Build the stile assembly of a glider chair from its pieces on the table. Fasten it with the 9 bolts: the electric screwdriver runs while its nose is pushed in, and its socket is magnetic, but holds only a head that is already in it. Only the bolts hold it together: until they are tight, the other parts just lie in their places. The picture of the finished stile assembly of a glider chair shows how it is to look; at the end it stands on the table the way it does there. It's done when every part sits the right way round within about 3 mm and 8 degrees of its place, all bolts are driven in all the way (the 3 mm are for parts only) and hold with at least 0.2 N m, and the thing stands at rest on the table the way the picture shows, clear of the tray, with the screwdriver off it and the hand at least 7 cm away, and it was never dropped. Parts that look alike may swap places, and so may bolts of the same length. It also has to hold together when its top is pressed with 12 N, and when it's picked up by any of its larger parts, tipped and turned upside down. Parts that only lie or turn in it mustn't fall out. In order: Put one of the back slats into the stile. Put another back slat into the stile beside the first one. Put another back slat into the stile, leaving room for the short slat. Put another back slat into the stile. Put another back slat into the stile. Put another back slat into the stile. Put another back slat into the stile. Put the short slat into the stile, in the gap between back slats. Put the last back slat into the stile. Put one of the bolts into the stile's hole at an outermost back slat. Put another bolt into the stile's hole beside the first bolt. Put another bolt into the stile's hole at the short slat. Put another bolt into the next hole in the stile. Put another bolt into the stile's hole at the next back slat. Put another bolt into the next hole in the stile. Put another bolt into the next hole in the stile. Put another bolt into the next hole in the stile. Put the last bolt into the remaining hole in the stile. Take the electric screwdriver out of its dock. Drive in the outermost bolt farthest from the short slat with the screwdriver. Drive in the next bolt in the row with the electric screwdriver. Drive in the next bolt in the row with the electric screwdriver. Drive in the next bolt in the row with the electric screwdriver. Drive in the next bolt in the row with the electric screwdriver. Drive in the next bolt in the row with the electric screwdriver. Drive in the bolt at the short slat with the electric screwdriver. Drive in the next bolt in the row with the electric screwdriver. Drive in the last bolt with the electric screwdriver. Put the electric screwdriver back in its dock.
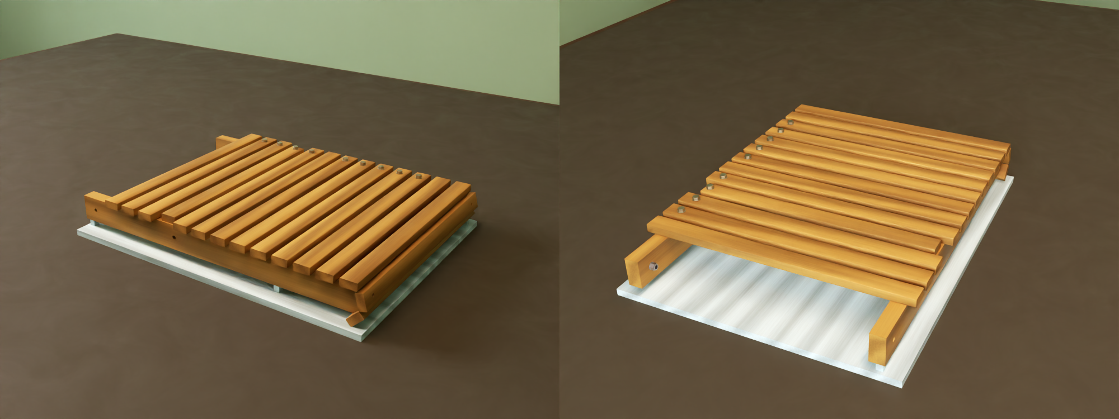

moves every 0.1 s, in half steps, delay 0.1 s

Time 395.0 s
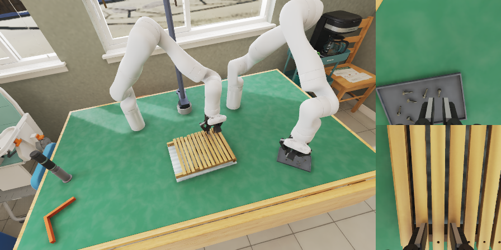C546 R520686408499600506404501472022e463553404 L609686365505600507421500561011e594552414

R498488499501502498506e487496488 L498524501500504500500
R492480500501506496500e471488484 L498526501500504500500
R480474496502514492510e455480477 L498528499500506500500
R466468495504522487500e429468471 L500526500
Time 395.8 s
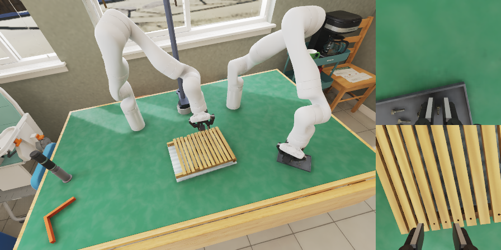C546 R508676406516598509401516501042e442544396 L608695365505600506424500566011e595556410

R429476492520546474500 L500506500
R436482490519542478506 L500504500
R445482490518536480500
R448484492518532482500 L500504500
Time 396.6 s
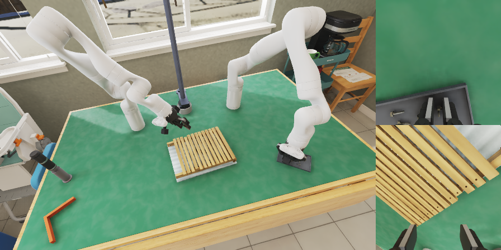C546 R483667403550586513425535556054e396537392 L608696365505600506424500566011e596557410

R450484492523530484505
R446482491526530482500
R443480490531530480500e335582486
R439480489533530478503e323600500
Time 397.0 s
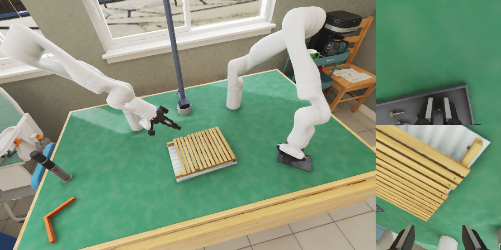C546 R472663401562577515443531576059e369545389 L608696365505600506424500566011e596557410

R432478491535532479500e314618524
R428474490540534478500
R432476489540530478500e335642569
R443480490537526479500e366640570
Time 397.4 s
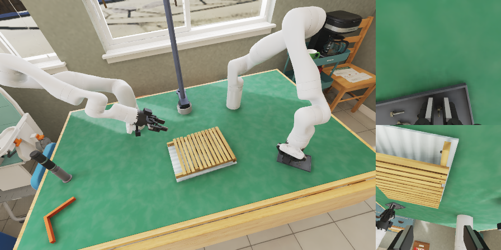C546 R458658399577562516467516593062e332567395 L608696365505600506424500566011e596557410

R457486492529518485500e408612559
R468490495519512491500
R483494495512506495500e472542525
R492498498
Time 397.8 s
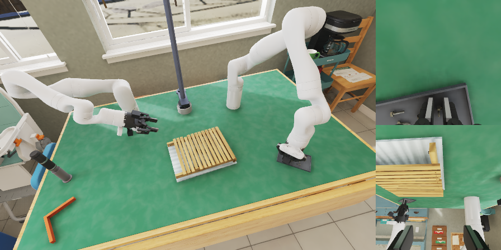C546 R449655398584551516480502598062e311589408 L608696365505600506424500566011e596557410

hold
hold
hold
hold
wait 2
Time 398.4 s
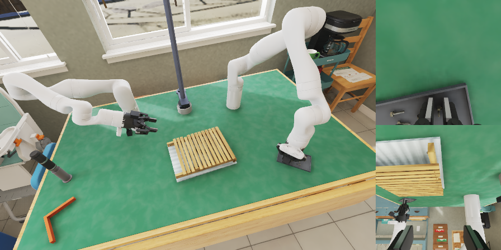C546 R449655398585550517480500598062e310592409 L608696365505600506424500566011e596557410

hold
L500504500500500500489
hold
hold
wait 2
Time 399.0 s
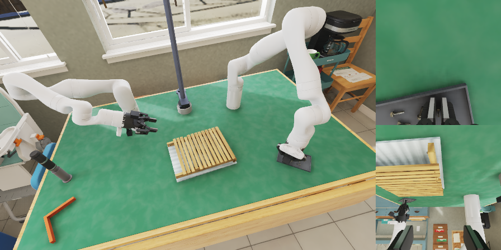C546 R449655398585550517480500598062e310592409 L608696365505600506424500566006e596557410

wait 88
L501500502
L499494502
L497482503502500501500
L489470501501502502500
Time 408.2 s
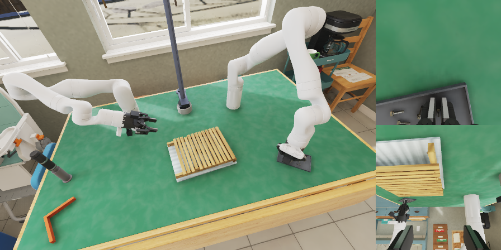C546 R449655398585550517480500598062e310592409 L608696365505600506424500565006e596556410

L476464504502506507500
L462464510503510511500
L444464513504514516500
L430468520507516521500
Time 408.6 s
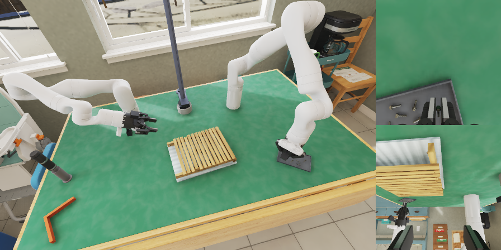C546 R449655398585550517480500598062e310592409 L604689366501600507427496569006e595553414

L417470522506520524500
L407476526504522528500
L403476526504522530500
L404474524503522532500
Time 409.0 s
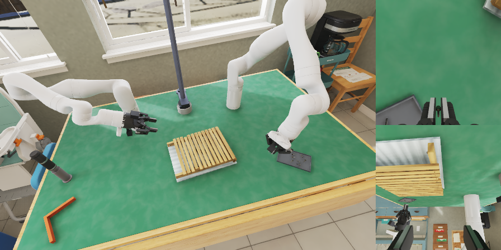C546 R449655398585550517480500598062e310592409 L587683371486598511439483578006e598550418

L404472524503524532500
L404474524501524532500
L401476526499522531500
L404476524499520533500
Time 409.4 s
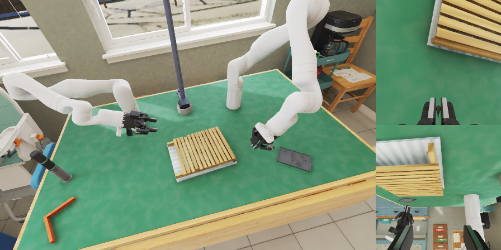C546 R449655398585550517480500598062e310592409 L567677376468593517459470586006e602550420

L401478526499520533500
L401478526497520532500
L401478526495520534500
L403476526495518534500
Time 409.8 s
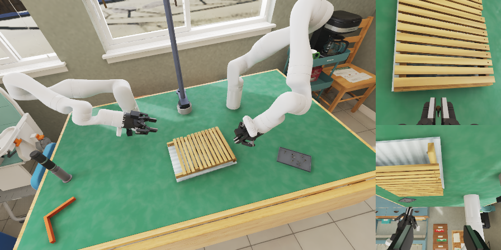C546 R449655398585550517480500598062e310592409 L546672381451584521480465591006e606553420

L402478528493518533500
L401478526491516533500
L401484528490516535500
L405492527490514535500
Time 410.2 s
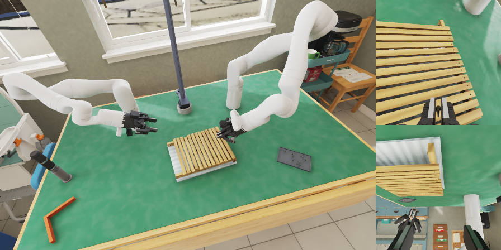C546 R449655398585550517480500598062e310592409 L526667387436572525500468595006e611559416

L406502525490514535500
L404510523488512534500
L402516524488512534500
L404520524486510534500
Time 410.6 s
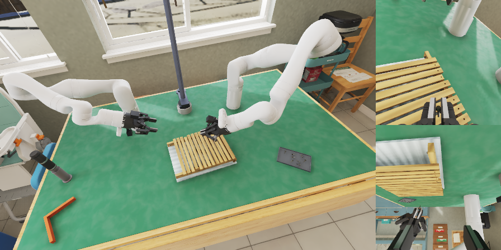C546 R449655398585550517480500598062e310592409 L506667392423557528518477596006e617573407

L408524524486508534500
L413526521487508532500
L425528516488506526500
L439530516491504518500
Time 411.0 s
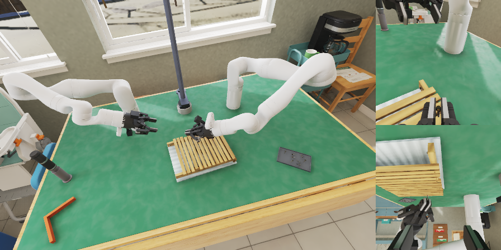C546 R449655398585551517480500598062e310592409 L486672397413540530529492595006e619598395

L457530511494502513500
L473530509498500508500
L485528502499500504500
L491524502
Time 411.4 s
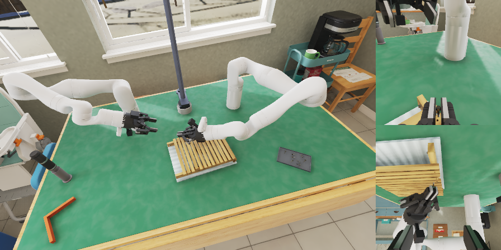C546 R449655398585551517480500598062e310592409 L477678399410532530531499595006e617616389

L494518500e491508493
L496512501
hold
hold
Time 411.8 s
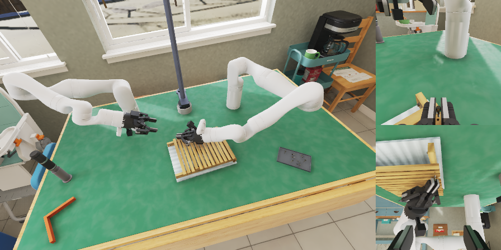C546 R449655398585551517480500598062e310592409 L475681400410532530532500595006e615619387

hold
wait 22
L500502500
hold
L498504499
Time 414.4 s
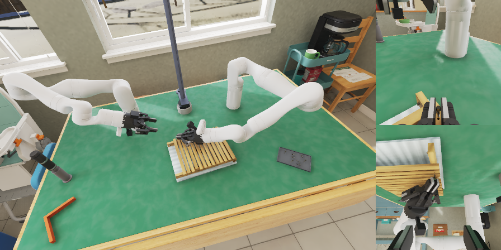C546 R449655398585550517480500598062e310592409 L475682400410532530532500595006e615619387

L498506499
L500506500
L501504502
L500504500
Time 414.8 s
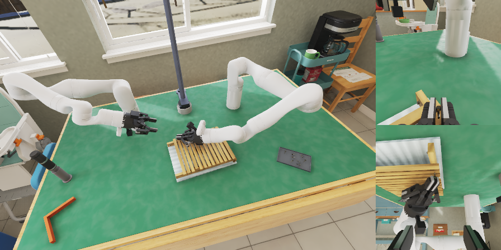C546 R449655398585550517480500598062e310592409 L475683400410532530532500595006e615620387

L499504502
L500504500
hold
L500504500
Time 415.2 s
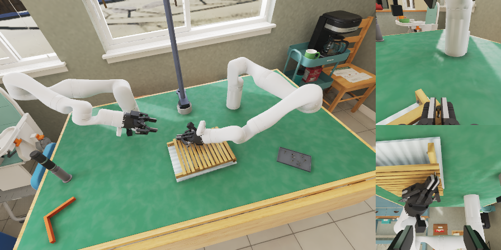C546 R449655398585550517480500598062e310592409 L475684400410532530532500595006e615621387

hold
L500504500
hold
L500502500
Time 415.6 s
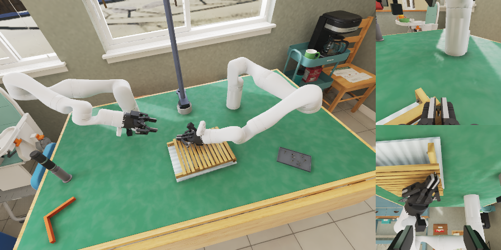C546 R449655398585550517480500598062e310592409 L475684400410532530532500595006e615621387

hold
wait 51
L500500500500500500514
L500500500500500500504
hold
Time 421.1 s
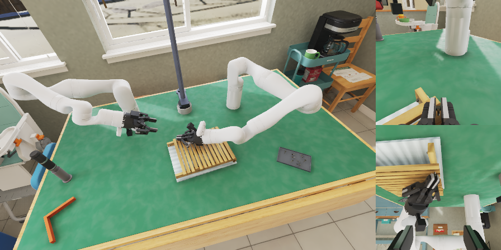C546 R449655398585550517480500598062e310592409 L475684400410532530532500595010e615621387

hold
hold
L500496500
L502490499
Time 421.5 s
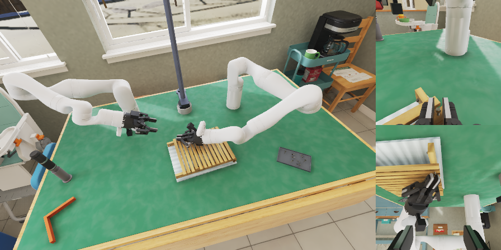C546 R449655398585550517480500598062e310592409 L475684400410532530532500595010e615621387

L509482498501498498500
L518476497505496495500
L529472494513494491500
L541468487521490485500
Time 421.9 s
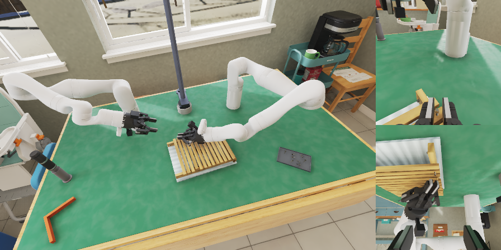C546 R449655398585550517480500598062e310592409 L477680399410533529530496595010e616617388

L556470485531484478500
L566472486539478474500
L577474487544474469500
L584476484547472466500
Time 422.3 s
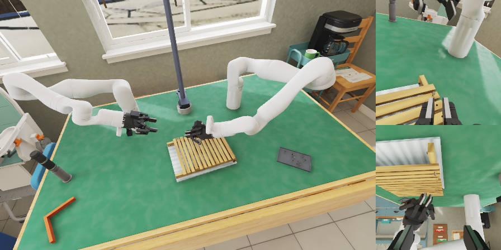C546 R449655398585550517480500598062e310592409 L490674396413542526514470594010e619598395

L586476483549470466500e473372557
L583478480547468468500
L579478479544466469500
L576482480542466470500e457414548
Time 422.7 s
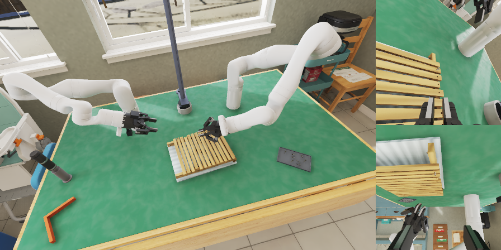C546 R449655398585550517480500598062e310592409 L507669393419553523482440578010e616572407

L578488481542464470500
L580494481542462470500
L582498482540460470500
L582504482540460470500
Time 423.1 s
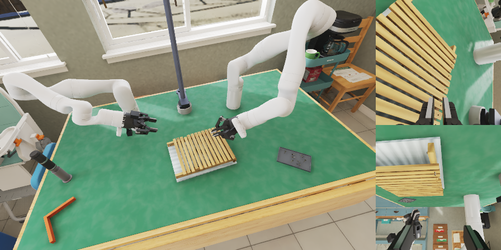C546 R449655398585550517480500598062e310592409 L524666389425564519450428548010e608556417

L582510482540458470500
L583516480537456471500
L583518480535456473500
L583520480533454472500
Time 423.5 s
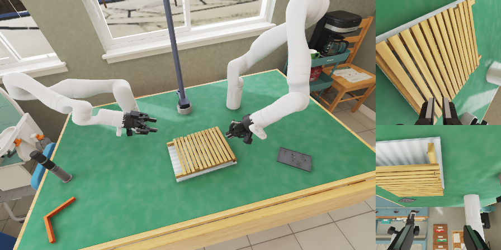C546 R449655398585551517480500598062e310592409 L542668385434574515427433507010e601549421

L582520482533452472500
L581518479530450473500
L585518480530448473500
L588518482529446473500
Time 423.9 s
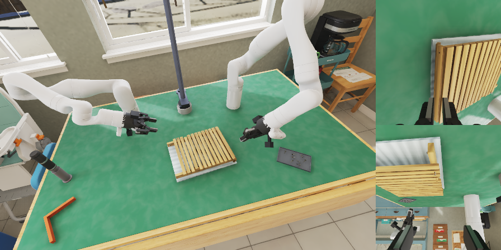C546 R449655398585551517480500598062e310592409 L559672381444582511420451465010e597547422

L588516482526444474500
L591516480524442474500
L591516480524442476500
L588516482521440477500
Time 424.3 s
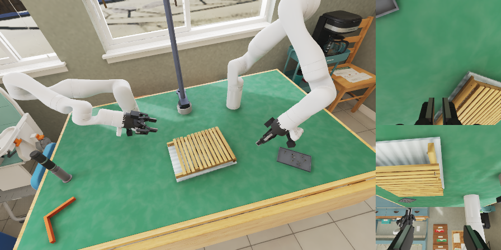C546 R449655398585551517480500598062e310592409 L578675377456589507437475427010e593547420

L586518483519440476500
L584518482517438478500
L587518481516438480500
L589516480514436479500
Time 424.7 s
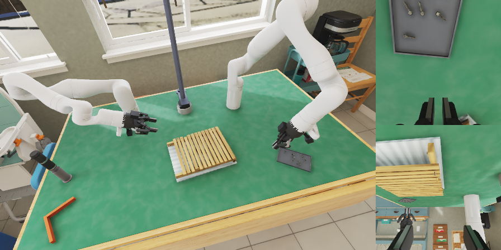C546 R449655398585551517480500598062e310592409 L596678373468595502474494404010e591548418

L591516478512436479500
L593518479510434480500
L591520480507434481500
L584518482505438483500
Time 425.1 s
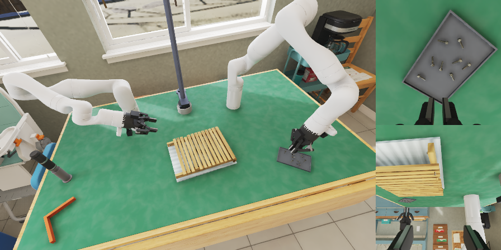C546 R449655398585551517480500598062e310592409 L616682368482598499521503402010e590552412

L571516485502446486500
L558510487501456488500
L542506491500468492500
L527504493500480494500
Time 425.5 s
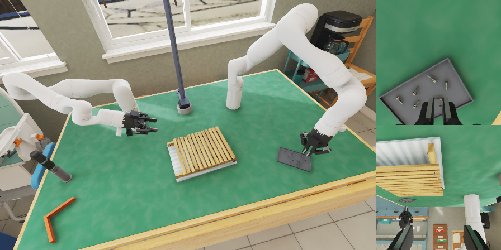C546 R449655398585551517480500598062e310592409 L630685365492600496555501417010e589556407

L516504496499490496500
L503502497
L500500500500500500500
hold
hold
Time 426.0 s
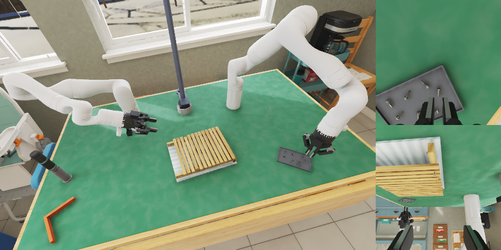C546 R449655398585550517480500598062e310592409 L632685365494600495561500420010e589557406

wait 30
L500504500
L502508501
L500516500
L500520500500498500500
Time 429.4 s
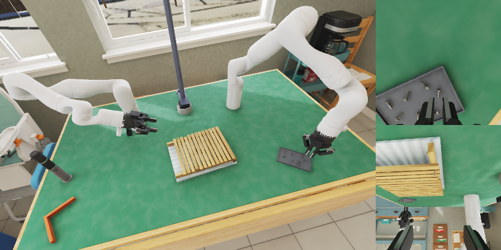C546 R449655398585550517480500598062e310592409 L633686365494600495561500420010e589558406

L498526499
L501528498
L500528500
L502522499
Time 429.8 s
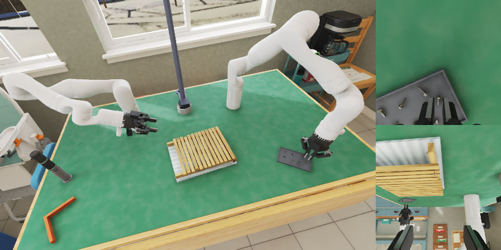C546 R449655398585550517480500598062e310592409 L632692364494600495561500421010e590560404

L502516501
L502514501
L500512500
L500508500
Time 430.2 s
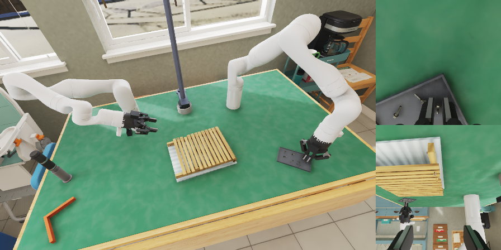C546 R449655398585550517480500598062e310592409 L633695364494600495561500421010e592562402

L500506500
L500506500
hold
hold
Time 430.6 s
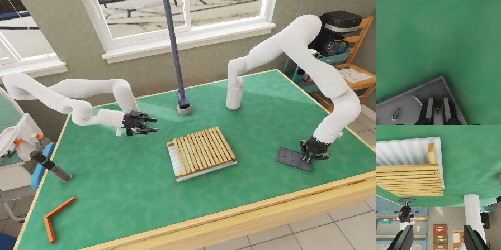C546 R449655398585550517480500598062e310592409 L633696364494600495561499421010e592563402

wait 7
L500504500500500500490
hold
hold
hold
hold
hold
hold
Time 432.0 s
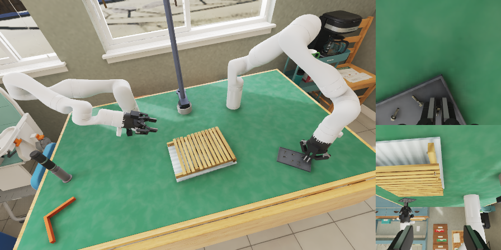C546 R449655398585550517480500598062e310592409 L633696364495600495561499421006e592563402

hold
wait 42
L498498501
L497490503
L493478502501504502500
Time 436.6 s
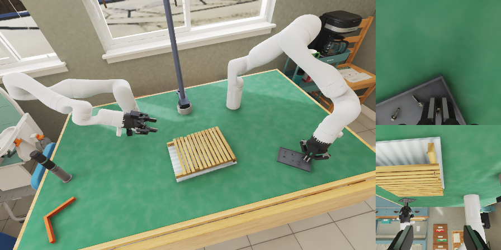C546 R449655398585550517480500598062e310592409 L633696364494600495561500421006e592563402

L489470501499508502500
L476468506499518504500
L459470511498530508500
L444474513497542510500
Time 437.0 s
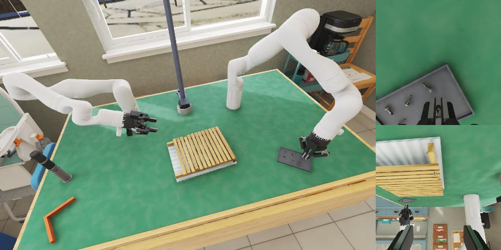C546 R449655398585550517480500598062e310592409 L629690365491600495553500415006e591559405

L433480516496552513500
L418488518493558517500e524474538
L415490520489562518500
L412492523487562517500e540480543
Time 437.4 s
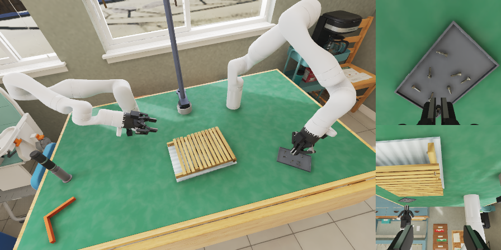C546 R449655398585550517480500598062e310592409 L614686369480598497517500402006e592553412

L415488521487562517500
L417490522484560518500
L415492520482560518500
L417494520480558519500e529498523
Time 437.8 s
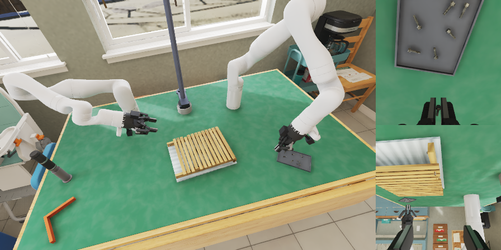C546 R449655398585550517480500598062e310592409 L596684373467594498473489404006e598550419

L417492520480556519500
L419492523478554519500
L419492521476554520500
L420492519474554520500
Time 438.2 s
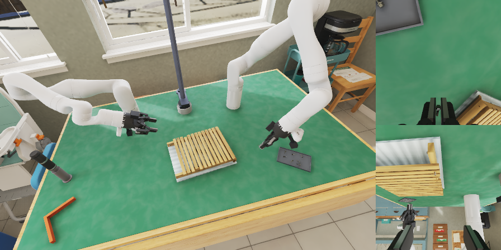C546 R449655398585550517480500598062e310592409 L578683378455589500439470426006e603549423

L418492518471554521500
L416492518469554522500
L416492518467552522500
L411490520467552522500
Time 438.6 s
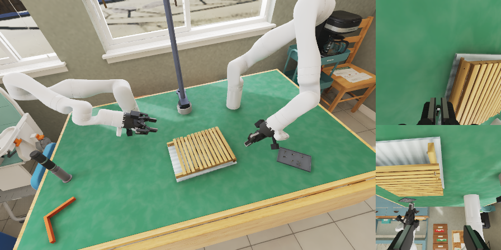C546 R449655398585550517480500598062e310592409 L561681381443582502423448464006e609551425

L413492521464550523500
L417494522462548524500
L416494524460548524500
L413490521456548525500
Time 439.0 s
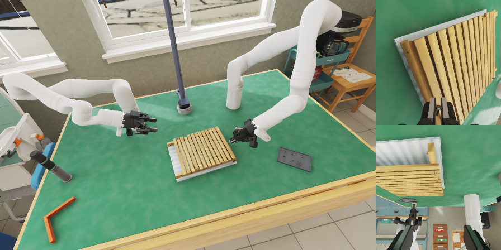C546 R449655398585550517480500598062e310592409 L543679386432573505428432509006e617558424

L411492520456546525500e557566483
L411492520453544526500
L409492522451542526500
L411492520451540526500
